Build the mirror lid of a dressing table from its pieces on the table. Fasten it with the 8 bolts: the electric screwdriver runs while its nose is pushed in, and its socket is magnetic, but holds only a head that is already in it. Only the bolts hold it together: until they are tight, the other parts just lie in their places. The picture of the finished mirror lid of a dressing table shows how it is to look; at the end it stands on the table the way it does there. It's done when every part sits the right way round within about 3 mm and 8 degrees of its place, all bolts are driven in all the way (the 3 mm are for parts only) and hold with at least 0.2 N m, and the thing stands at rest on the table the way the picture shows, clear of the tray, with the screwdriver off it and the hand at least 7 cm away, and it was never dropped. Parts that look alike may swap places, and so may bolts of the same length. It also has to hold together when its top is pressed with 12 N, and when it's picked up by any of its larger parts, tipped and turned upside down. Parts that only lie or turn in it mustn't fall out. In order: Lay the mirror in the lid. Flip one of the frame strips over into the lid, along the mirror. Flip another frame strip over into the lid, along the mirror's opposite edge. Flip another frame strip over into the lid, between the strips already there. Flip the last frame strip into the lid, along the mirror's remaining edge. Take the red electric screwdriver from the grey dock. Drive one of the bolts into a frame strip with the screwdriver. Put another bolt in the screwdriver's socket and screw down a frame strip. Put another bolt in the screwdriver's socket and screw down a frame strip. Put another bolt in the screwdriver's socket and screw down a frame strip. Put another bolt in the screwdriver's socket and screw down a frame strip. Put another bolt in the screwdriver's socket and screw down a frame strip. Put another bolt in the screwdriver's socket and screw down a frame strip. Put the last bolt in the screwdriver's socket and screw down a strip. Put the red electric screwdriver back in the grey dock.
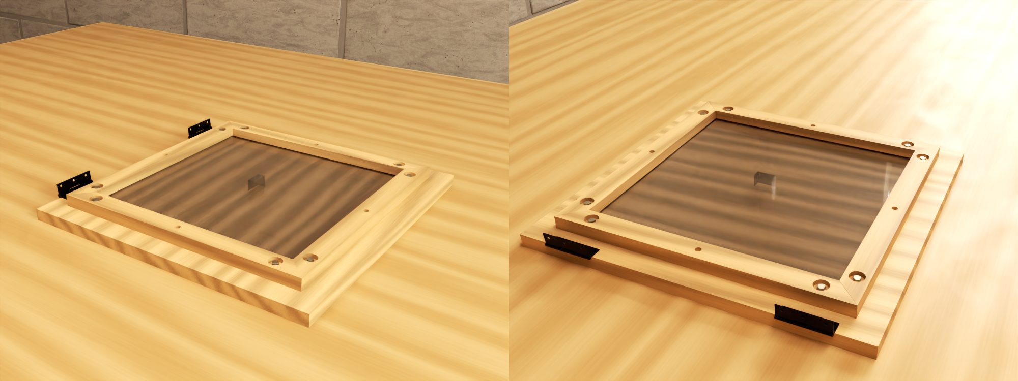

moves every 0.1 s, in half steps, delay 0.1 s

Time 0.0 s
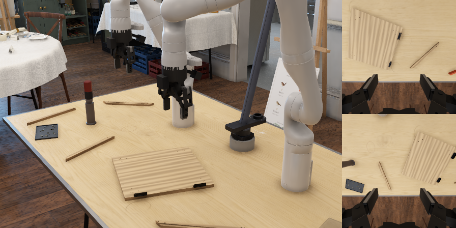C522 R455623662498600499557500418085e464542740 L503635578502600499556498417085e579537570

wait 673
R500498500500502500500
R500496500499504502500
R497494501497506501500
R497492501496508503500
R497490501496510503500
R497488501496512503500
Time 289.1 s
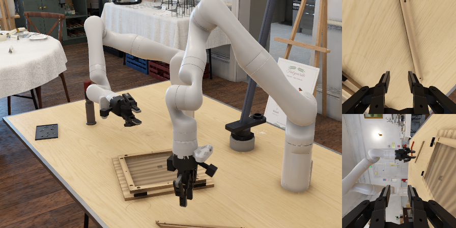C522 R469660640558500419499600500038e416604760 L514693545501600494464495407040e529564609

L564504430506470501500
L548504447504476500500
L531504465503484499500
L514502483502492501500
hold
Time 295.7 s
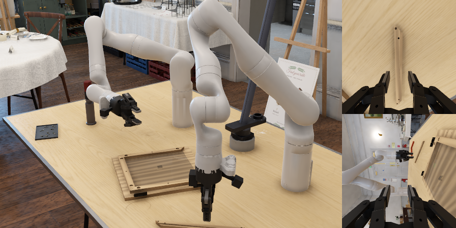C522 R469660640558500419499600500038e416604760 L526694533500600498483498401040e527564594

L503538502499500497500
L502538501
L502532501
L502526501
L500514500
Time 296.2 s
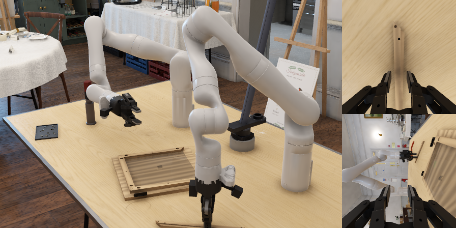C522 R469660640558500419499600500038e416604760 L526703533501600498483498401034e523569592

hold
hold
L500500500499500502466
hold
L500500500500500500500
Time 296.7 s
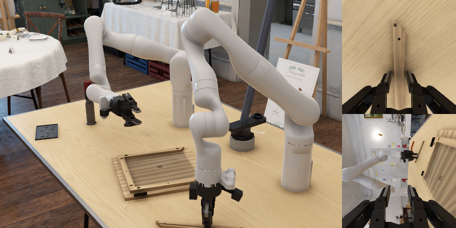C522 R469660640558500419499600500038e416604760 L526705533501600498483498401034e522570591

hold
hold
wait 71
R500500500500500500507 L500498500
R502500488 L500486500
R503502470 L498466499
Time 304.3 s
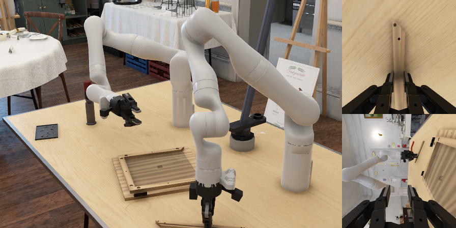C522 R469660640558500419499600500038e416604760 L526705533501600498483498401019e522570591

R509502443 L494444503503498502500e524472518
R507502422 L489428515510494506500
R511500406 L484436537523488513500
R512500401 L479454559535482519500
R515498403 L474468570543478522500
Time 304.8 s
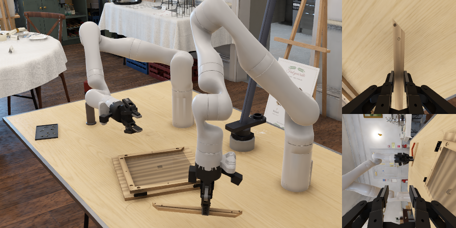C522 R470661624558500419499600500045e411609747 L524690537495600505488505401019e530561593

R516498410 L472468571546476524500
R516498431 L469468572549478523500e514496437
R515498456 L468468574550478521500
R508500477 L468468574551480519500
L469468572552480518500
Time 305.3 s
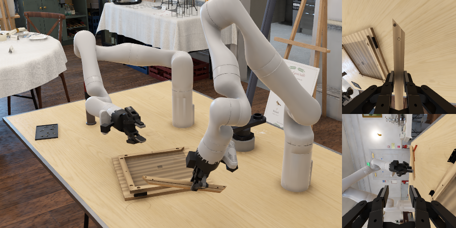C522 R475660603559500419499600500045e408615729 L516681557472587541503543410019e536557579

L470466570553482516500
L468464569553484516500
L469464568554486514500e477546439
L471466569555486512500
L472468567556488511500
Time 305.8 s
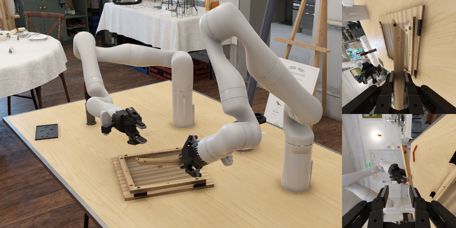C522 R475660602558500419499600500045e408615728 L507671577454556569507580440019e534564564

L472466567556490511500e486558426
L472468567554492510500e497554418
L471470564550494509500e501556420
L479476550540496506500e506550432
L488482530528498504500e511536444
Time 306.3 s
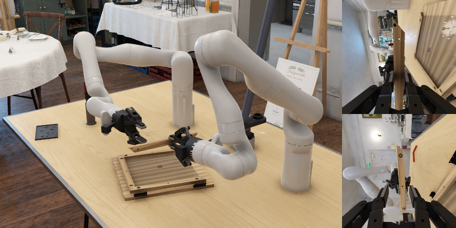C522 R475660602558500419499600500045e408615728 L499662595445514582502599485019e531577546

L495490513514498503500
L498496503506500501500
L500500500
hold
hold
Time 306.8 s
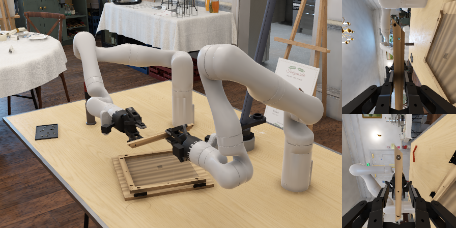C522 R475660602558500419499600500045e408615728 L498659599444502583501600498019e532582539

hold
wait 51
R502500497500500500491
R508500486
R516498475
R520498468
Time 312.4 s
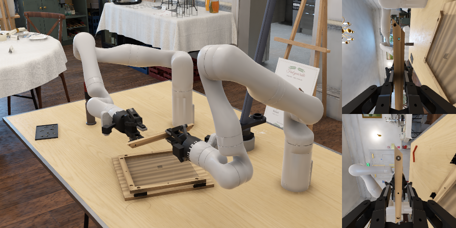C522 R477660599558500419499600500036e408616726 L498659599444502583501600498019e532582539

R520498468
R517500473
R514500478
R507500488
hold
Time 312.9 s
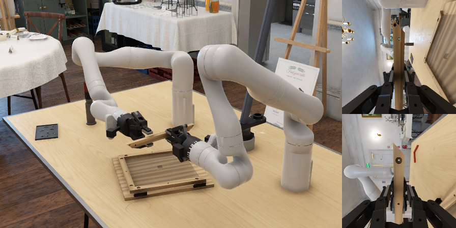C522 R481660593558500419499600500036e408619720 L498659599444502583501600498019e532582539

hold
R500500500500500500464
hold
hold
hold
hold
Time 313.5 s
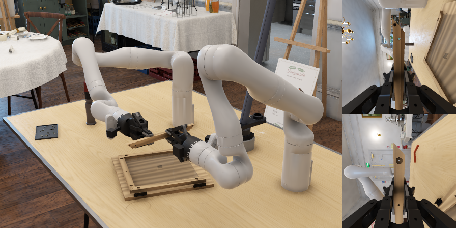C522 R481660593558500419499600500019e408619719 L498659599444502583501600498019e532582539

hold
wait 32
L500500500500500500519
hold
hold
hold
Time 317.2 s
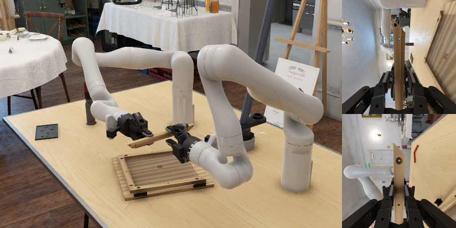C522 R481660593558500419499600500019e408619720 L498659599444502583501600498038e532582539

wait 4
R497500505
R488498518
R486498529503500506500
R503500531508500523500
R527504529513498539500
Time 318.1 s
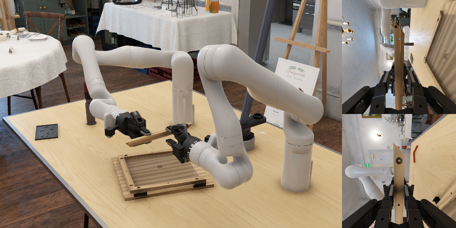C522 R479660596558502419497600500019e408616723 L498659599444502583501600498038e532582539

R539504524515494547500
R545506523517492551500
R547504522519490552500
R548504520520488550500
R545508518518484549500
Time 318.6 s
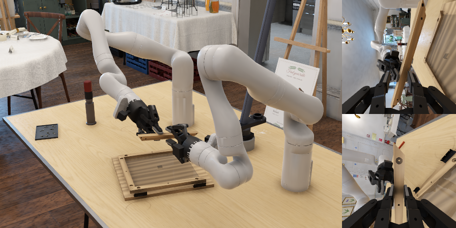C522 R490661604553541426452587513019e423580720 L498659599444502583501600498038e532582539

R547514519519482547500 L502500497
R542520519520482546500 L509498489
R542522519521480541500 L514498478
R539520517519482536500 L518498471
R532518516516482532500 L520498468e531500465
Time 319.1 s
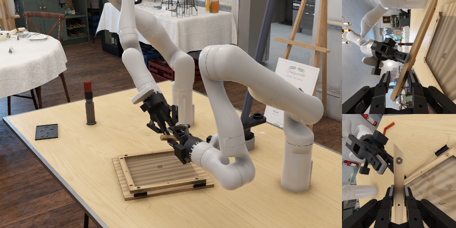C522 R501665608542570442421560515019e454552705 L499659597444502583501600498039e533582537

R531520515516482529500 L521500470e542496457
R529524514517484528500 L518500476
R531528518518482526500 L512500482
R531530518518482526500 L508498486
R532532516520480525500 L505498491
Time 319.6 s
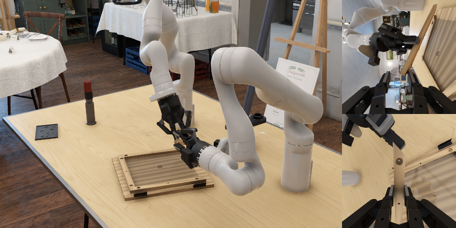C522 R509671612530586459407536507019e483541694 L504659589444502583501600498039e540582530

R532534516522478526500
R534540517524476527500
R539548520527474529500
R541554521529470530500
R538558521530470528500
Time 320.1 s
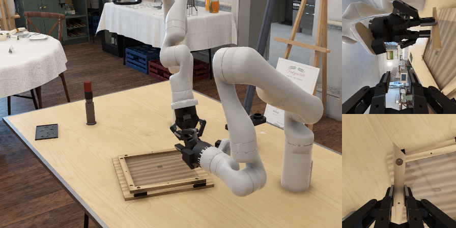C522 R519682617512598486401511489019e510545678 L505659588444502583501600498038e541582529

R531558518526474524500
R522552510516484513500
R510540506507494504500
R502522501
hold
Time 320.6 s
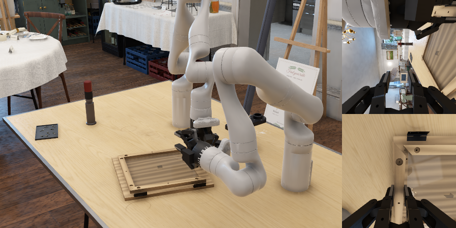C522 R525694620499600502403500474019e520552668 L505659588444502583501600498038e541582529

hold
hold
hold
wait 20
R500500500502500501500
R500500500505500503500
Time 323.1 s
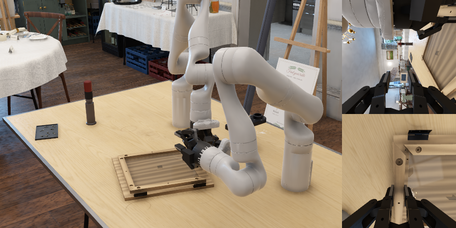C522 R525694620500600502403500474019e520552667 L505659588444502583501600498038e541582529

R498500499510500503500
R499500497514498503500
R501500498514498503500
R502500501511500504500
hold
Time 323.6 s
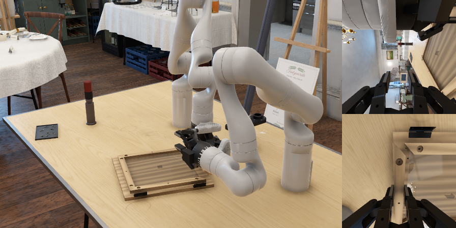C522 R525694620497599512404500473019e522556663 L505659588444502583501600498038e541582529

R499500497502500501500
hold
R500500500
hold
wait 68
R491506500
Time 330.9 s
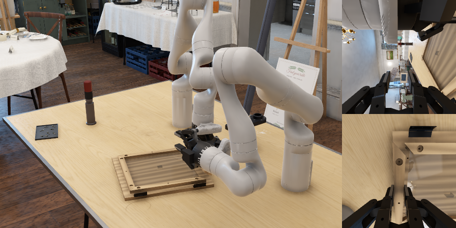C522 R525694619496599514404500474019e523557662 L505659588444502583501600498038e541582529

R479516497
R477520496
R484518496502498501500
R491514495
R494512499500500500500
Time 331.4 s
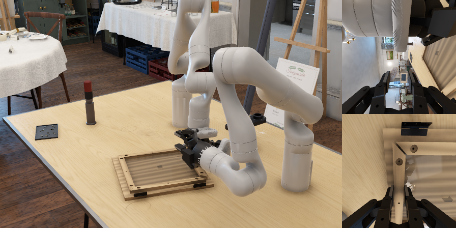C522 R521698619495599514404499473019e521559659 L505659588444502583501600498038e541582529

R497506498
hold
R496502500
hold
R496502500
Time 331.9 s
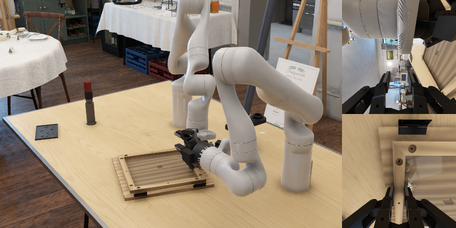C522 R520700618496599514404500473019e520560658 L505659588444502583501600498038e541582529

R496504500
R497506501
R498506499
hold
R500506500
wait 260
R499506502500500500517
hold
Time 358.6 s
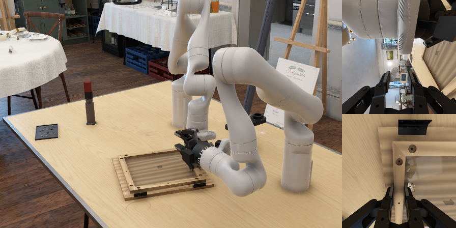C522 R520700618496599514404500473019e520560658 L505659588444502583501600498038e541582529

hold
hold
hold
hold
R500496500
R499478502
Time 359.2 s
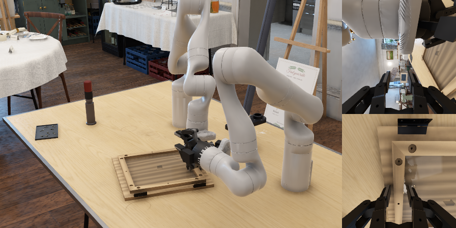C522 R520700618496599514404499473036e520560658 L505659588444502583501600498038e541582529

R496456503502502501516
R492438507504508500500
R480442519508518502500
R461464533511534504500e495488513
R448488549519546506500
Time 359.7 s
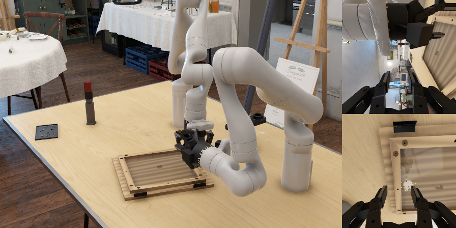C522 R518689620496598517402499480052e519555664 L505659588444502583501600498038e541582529

R441496552521552507500
R441494549522552510500
R438494550523550513500
R440492551522548514500
R438492550523548517500
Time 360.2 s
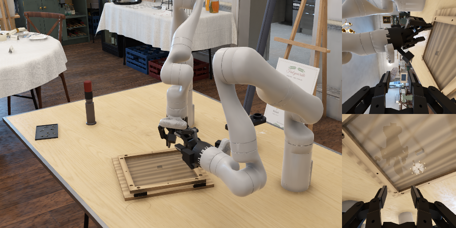C522 R503686633500594535404491525052e516556662 L505659588444502583501600498038e541582529

R440492551523546520500
R440492554522546522500
R442494555522544522500
R440494554523544524500e496530470
R441494552524542527500
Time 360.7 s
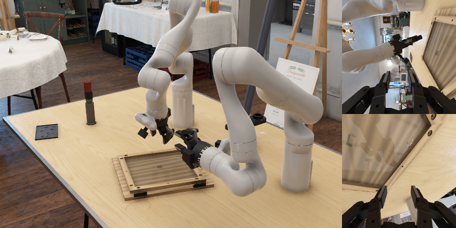C522 R485684649504584554430464561052e512563654 L505659588444502583501600498038e541582529

R442494550524540527500
R441494552523540529500
R441494552524540531500
R441494552525538532500
R441494552525536532500
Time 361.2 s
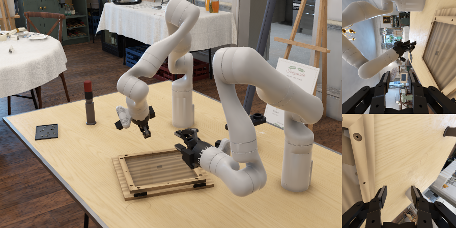C522 R471682661506574567466438571052e509570648 L505659588444502583501600498038e541582529

R442494550524534534500
R442492550525532537500
R441490552525530537500e487560465
R442490550524528539500
R444492551526528540500
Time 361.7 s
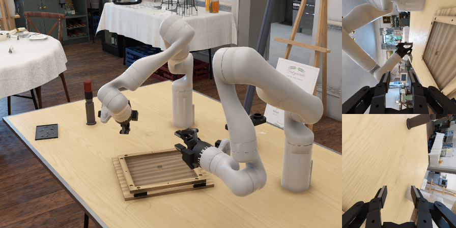C522 R455680675509559580512419558052e504585639 L505659588444502583501600498038e541582529

R441492549525526541500
R440492551525524541500
R439492553526522544500
R440494554526520544500
R441492552526520544500
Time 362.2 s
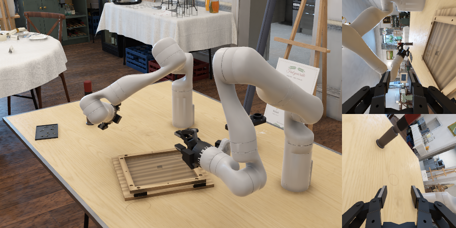C522 R438678689510543590555422531052e497603631 L505659588444502583501600498038e541582529

R441492549526518544500
R441492549526514544500
R441494549527512547500
R441494549527510547500
R443494553527508547500e459594507
